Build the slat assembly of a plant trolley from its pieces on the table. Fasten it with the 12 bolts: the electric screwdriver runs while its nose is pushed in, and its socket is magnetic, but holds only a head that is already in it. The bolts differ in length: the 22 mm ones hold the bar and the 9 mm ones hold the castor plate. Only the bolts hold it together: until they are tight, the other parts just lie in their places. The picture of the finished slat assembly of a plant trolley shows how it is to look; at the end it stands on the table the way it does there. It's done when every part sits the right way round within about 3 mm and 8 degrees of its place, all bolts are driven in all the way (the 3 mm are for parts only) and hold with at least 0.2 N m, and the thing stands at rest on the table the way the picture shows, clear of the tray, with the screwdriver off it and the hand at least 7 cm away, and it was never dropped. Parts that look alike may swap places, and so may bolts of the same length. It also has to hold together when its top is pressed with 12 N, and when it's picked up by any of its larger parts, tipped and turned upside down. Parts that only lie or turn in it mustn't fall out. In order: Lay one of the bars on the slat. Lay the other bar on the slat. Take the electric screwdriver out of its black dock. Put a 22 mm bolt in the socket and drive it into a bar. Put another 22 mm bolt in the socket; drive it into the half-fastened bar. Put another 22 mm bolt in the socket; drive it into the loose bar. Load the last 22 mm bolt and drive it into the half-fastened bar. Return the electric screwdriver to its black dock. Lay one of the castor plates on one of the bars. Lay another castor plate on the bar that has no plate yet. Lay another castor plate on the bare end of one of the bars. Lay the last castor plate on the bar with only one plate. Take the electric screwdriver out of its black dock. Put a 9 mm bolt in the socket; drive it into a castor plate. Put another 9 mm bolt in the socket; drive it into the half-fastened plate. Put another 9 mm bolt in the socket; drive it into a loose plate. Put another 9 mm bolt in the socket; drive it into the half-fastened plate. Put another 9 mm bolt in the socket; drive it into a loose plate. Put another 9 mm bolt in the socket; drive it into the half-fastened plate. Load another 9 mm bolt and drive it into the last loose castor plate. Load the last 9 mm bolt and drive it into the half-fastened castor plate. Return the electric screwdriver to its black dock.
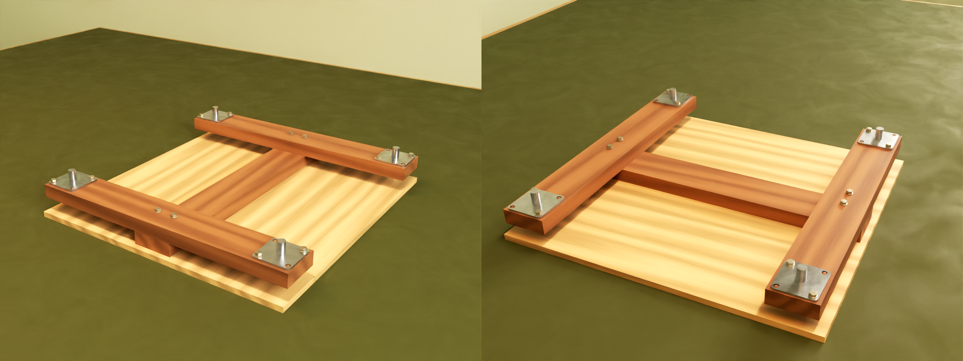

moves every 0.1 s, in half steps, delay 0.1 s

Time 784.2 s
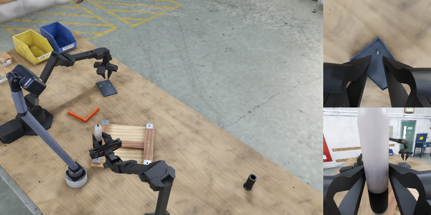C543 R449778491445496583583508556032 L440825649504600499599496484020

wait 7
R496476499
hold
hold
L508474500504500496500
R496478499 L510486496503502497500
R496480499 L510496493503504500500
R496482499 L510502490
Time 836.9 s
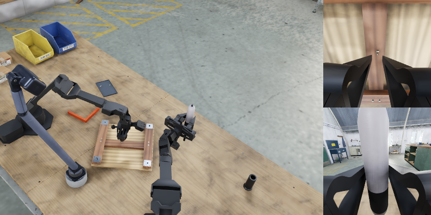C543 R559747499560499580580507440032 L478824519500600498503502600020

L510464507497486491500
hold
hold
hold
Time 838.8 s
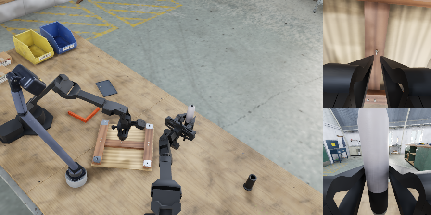C543 R559747499560499580580507440032 L479824520501600498497502600009

L502502490
L502506490
L503512492
L502512493
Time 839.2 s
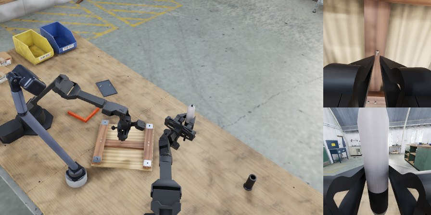C543 R559747499560499580580507440032 L479825519501600498497502600009

L501512496499502499500
L500508494
L500506494499502499491
L502502493
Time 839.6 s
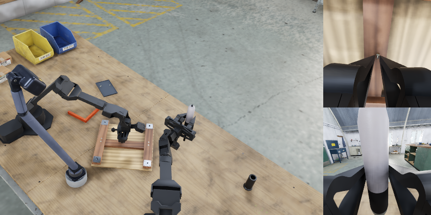C543 R559747499560499580580507440032 L478829519500600498497502600009

L502498493
L500496494
L500498494
hold
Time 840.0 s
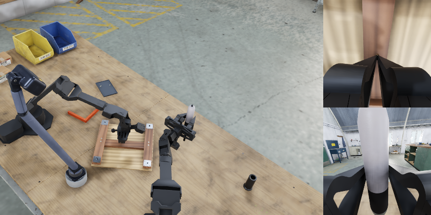C543 R559747499560499580580507440032 L479830519500600498497502600002

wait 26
L499496496
R497464500510500496500 L506482497499500496500
R487458512509498495500 L513462502497500491500
R473444529510498493500 L517444503
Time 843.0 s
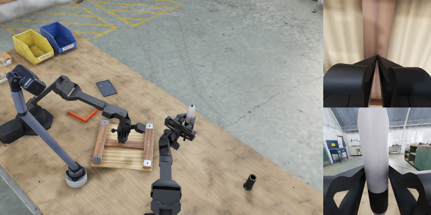C543 R559747499560499580580507440032 L479830519501600498497502600002

R455428546511496492500 L517430503497500489500
R439408558514496492500 L509414497492496491500
R425396566517496492500 L490404490485492495500
R412392570519496493500 L468394473472484502500
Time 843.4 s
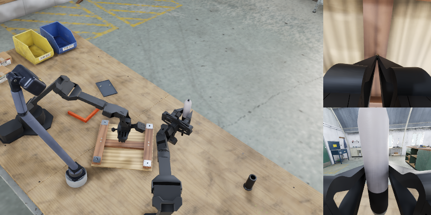C543 R554742505559496581581505441032 L478828519500600498497502600002

R398396570517496495500 L446396458456476509500
R386404569516496496500 L419402445440468519500
R379408564514496500500 L404402435426460524500
R373414558513496502500 L398396432417452530500
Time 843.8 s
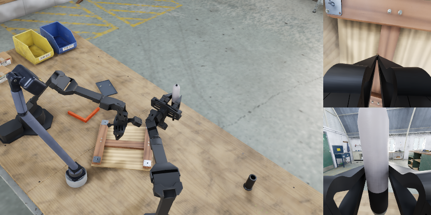C543 R537729519557489582582505443032 L468816512492596474483525595002

R368420550511496503500 L399386430413444531500
R364428537510494504500 L406376435410438534500
R358434523507494504500 L418364443407432536500
R356444509506494506500 L431356461405428536500
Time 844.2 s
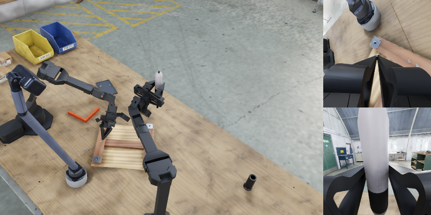C543 R516722528555489583584506446032 L451802501489571431449556565002

R354454499504492507500 L447350479402422539500
R357464490503492509500 L465356506402418539500
R362468483500492508500 L482366531403416541500
R373474478498492507500 L506388561410416539500
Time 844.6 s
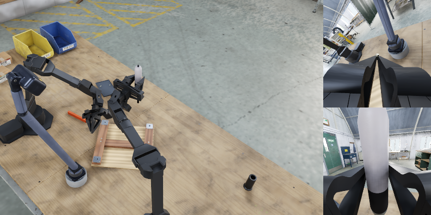C543 R495721530552491585585507449032 L443785497508532406421560514002

R387478475498492507500 L530412585416416539500
R414480477500494508500 L553448604424418540500
R441480479501496507500 L570480616430420540500
R474470478506498506500 L578504613440430536500
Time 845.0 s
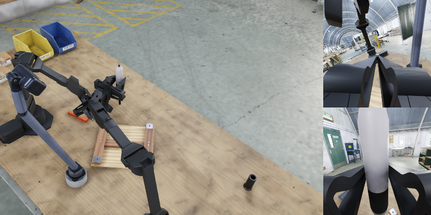C543 R475723528548497588588506452032 L446772507548495412417532453002

R502456476510500507500 L579512605451440530500
R515450478511500506500 L574512574464456523500
R519448479 L567498538474470514500
R516452482 L558484505
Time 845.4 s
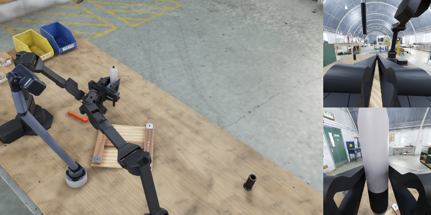C543 R470724527547499588588507453032 L459775524578486439438497421002

R514454486510500504500 L548470484
R514454489 L534458478496498496500
L522448485497498491500
L512448489
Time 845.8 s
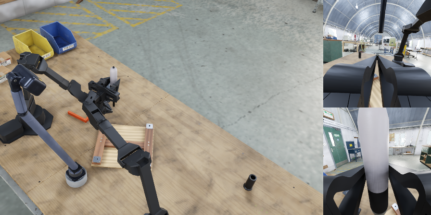C543 R470724527547499588588507453032 L466774523581486443442492419002

L504452493
hold
hold
hold
